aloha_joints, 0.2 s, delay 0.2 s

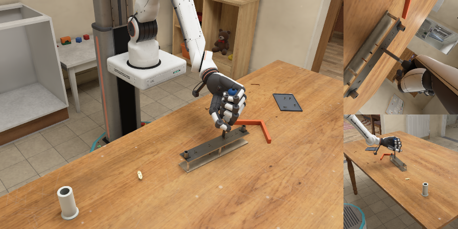R joints 9 24 123 33 -49 -92, 722 -223 163, 47 -86 -19, 84 51 -21, 0, tips 49 91 145, 29 59 91, 8 55 93, -14 51 86, -32 48 81. Torso joints 448. Base. Camera 1178 -887 717, -60 58 -55, 69 72 1
[0.164, 0.418, 2.138, 0.575, -0.854, -1.599, 0.00, 0.049, 0.091, 0.145, 0.029, 0.059, 0.091, 0.008, 0.055, 0.093, -0.014, 0.051, 0.086, -0.032, 0.048, 0.081, 0.448, 0.000, 0.000, 0.000]

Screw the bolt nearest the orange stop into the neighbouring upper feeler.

[0.165, 0.419, 2.144, 0.565, -0.853, -1.606, 0.00, 0.049, 0.092, 0.145, 0.029, 0.066, 0.083, 0.007, 0.064, 0.085, -0.016, 0.060, 0.078, -0.032, 0.058, 0.071, 0.448, 0.000, 0.000, 0.000]
